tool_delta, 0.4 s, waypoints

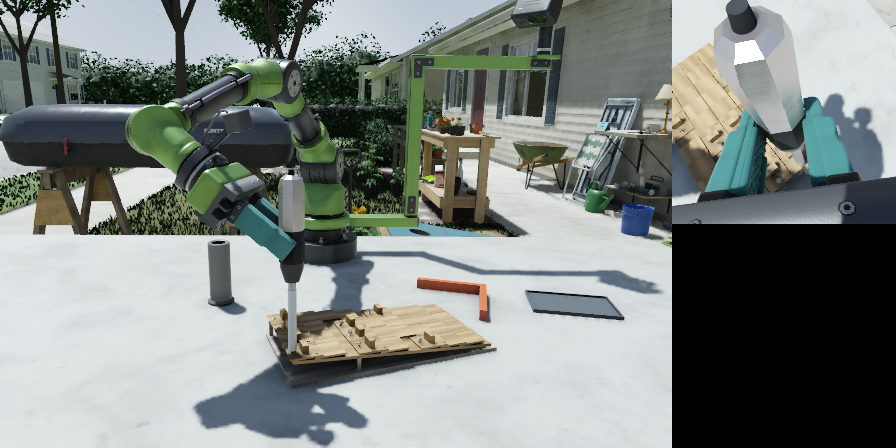R -59 170 597, 78 60 -18, -21 -1 -98, 30. Camera 359, 0 24 97, 100 -1 0

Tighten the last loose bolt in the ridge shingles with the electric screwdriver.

R494504502500501501471
